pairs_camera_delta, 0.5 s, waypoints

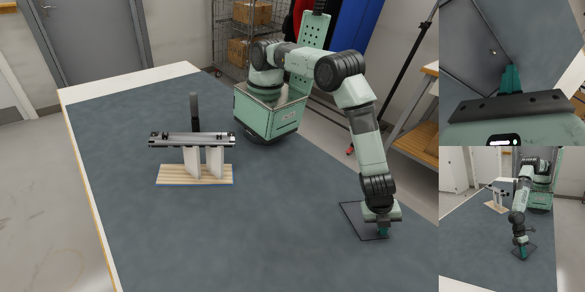R 527 270 770, 42 75 50, 88 -20 -44, 0. Camera 1482, 0 -76 -65

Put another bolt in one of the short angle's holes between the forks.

position x=-18 y=-3 z=+2 grip=+1
